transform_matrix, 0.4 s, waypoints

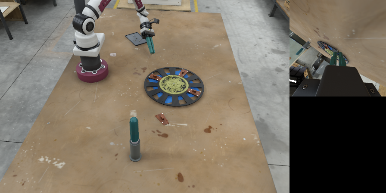R 315 169 814, 31 -76 -57, 63 61 -47, 6. Camera 385 -996 1563, -7 72 -69, 100 10 0
matrix: -0.710 0.633 0.309 0.315 0.217 0.613 -0.759 0.169 -0.670 -0.472 -0.573 0.814; gripper: 0.006

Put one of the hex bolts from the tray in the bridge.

matrix: -0.374 0.649 0.662 0.380 0.144 0.746 -0.650 0.036 -0.916 -0.148 -0.373 0.823; gripper: 0.000
